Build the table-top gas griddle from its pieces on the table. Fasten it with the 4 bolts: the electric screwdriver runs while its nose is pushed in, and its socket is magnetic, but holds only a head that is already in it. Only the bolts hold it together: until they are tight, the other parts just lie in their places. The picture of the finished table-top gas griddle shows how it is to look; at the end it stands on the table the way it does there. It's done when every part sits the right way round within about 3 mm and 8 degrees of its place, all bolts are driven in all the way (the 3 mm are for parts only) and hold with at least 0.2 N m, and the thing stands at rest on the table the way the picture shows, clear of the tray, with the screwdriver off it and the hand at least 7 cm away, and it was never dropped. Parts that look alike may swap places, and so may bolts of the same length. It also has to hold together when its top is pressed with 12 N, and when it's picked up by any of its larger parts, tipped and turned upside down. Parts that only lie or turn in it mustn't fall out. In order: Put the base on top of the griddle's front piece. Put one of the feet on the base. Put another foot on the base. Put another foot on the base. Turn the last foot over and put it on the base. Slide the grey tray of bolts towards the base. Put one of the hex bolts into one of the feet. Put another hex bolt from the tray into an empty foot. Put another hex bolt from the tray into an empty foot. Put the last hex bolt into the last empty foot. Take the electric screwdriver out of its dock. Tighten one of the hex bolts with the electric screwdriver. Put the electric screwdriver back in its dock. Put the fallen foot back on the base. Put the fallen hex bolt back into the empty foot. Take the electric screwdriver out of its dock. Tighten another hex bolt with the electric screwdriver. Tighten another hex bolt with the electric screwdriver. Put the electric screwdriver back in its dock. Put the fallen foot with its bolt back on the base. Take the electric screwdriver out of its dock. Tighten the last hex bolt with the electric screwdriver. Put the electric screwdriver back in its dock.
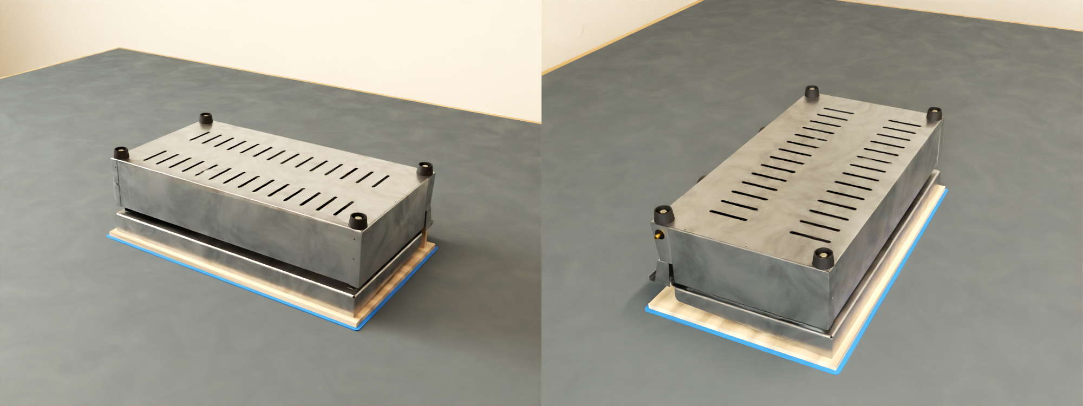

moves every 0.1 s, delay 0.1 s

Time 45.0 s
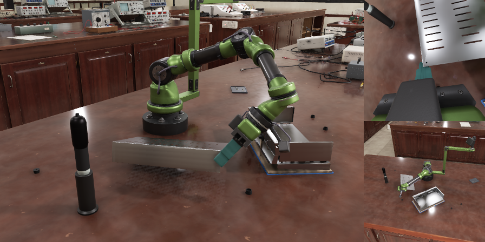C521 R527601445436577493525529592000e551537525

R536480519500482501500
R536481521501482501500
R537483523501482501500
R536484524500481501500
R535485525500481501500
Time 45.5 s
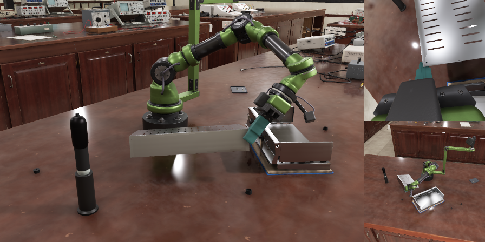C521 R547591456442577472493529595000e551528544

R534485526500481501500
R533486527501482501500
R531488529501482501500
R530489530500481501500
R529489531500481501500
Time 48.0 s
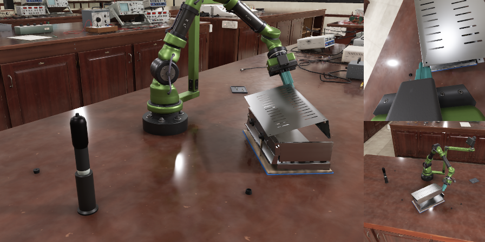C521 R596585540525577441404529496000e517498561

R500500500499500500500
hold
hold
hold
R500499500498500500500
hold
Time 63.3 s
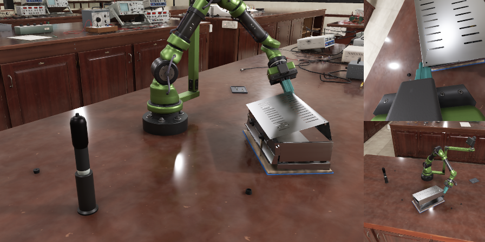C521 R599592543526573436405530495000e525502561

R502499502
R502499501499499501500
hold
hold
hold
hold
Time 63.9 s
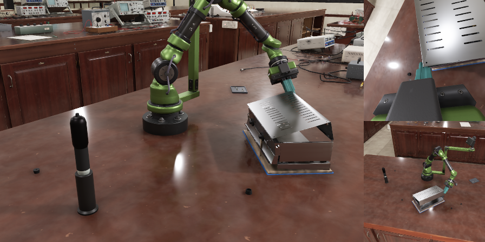C521 R599592543526573436404529494000e525503561

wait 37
R500499501
R500499502
R500500502
R500500501500501500500
R500500500501500500500
R500499500501500500500
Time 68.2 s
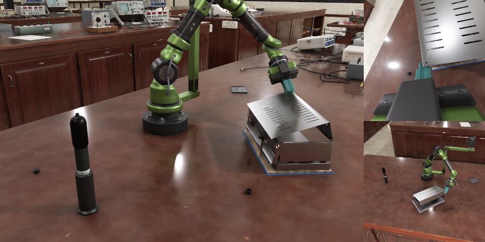C521 R599592544526574437405529495000e525503561

hold
R500500499
R500500496
R500500494
R500499494
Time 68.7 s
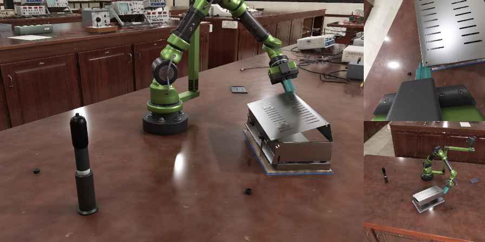C521 R599592542526574438405529495000e525502561

R501499494
R501499494
hold
R500500500
hold
hold
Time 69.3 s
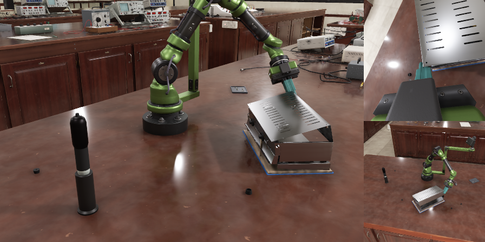C521 R600592542526574438404529496000e525502561

hold
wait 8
R500499500498499500500
R500499499497499500500
R500499497
R500500495
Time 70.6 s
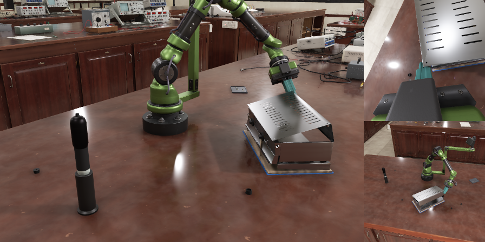C521 R600592542526573437405529494000e525502561

R500500494
R500500500
hold
hold
hold
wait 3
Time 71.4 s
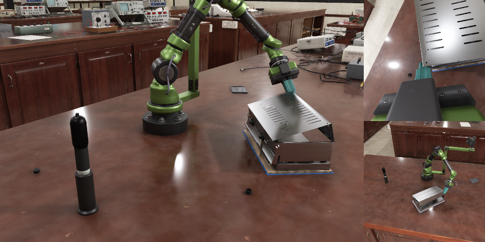C521 R600592542526573437405529494000e525502561

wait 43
R500500499
R500501499
R500502499
R500502499498500500500
R500502499
R500502499
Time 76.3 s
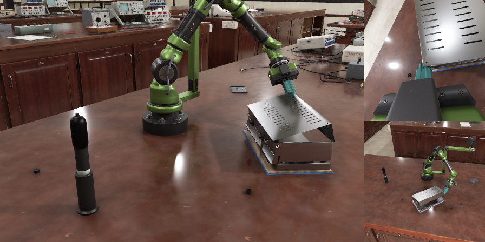C521 R600592542526572436405530494000e526503561

R500502499
R500501499499500501500
hold
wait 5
R499502499
R498502499
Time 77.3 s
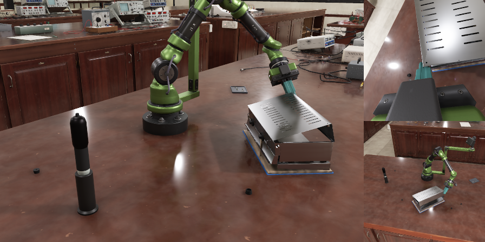C521 R600593542526572436405529494000e526503561

R498502499499499500500
R498502499
R498501499
R498501499
R498501499
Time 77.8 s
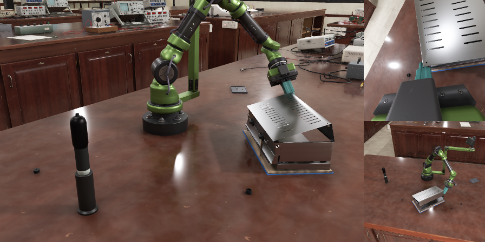C521 R599593542527572436405529493000e525503561

R498501499
hold
R499500499499500501500
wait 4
R499500500500500501500
R500500501501501502500
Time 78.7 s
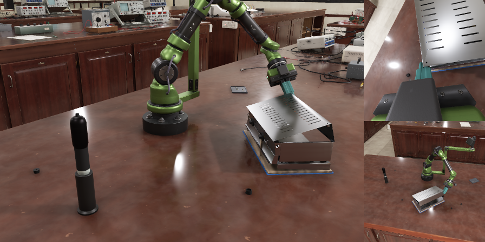C521 R599593542527572436405529492000e525503562

hold
R500500501501501502500
R500500501501501503500
R500500501501501503500
R499500501501502502500
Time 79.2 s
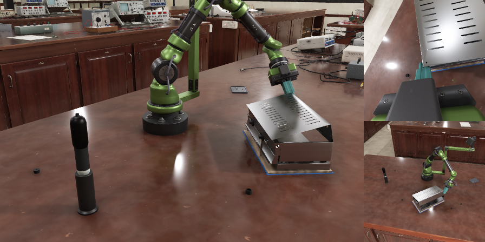C521 R599593542523574436404526494000e526503561

R499500501500501503500
R500500500500500504500
R500500500500499505500
R501500500500499507500
R501500500501500508500
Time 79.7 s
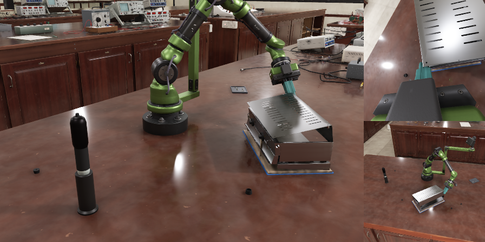C521 R599593542518575437402519494000e528504561

hold
hold
hold
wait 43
R500501500500500503500
R501501500500500506500
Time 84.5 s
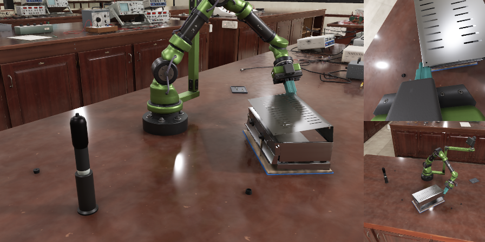C521 R599593542515576437401515494000e530505561

R501502500500500506500
R501503500500500505500
R501502500500500505500
R501502500500500505500
R500502500499500504500
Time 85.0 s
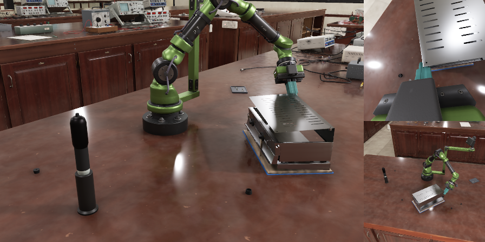C521 R600594542508578438400505494000e533508561

R500502500
R500502500499500502500
R500502500
R500502500499500502500
R501502500499499502500
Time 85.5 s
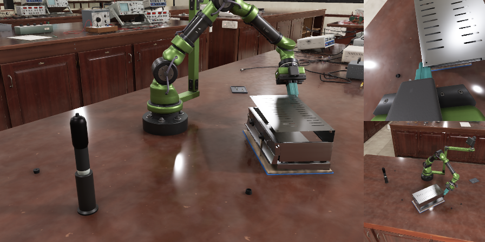C521 R600595542505578438400501494000e534509561

hold
R500501500500500499514
R500501500500500499508
R500500500
hold
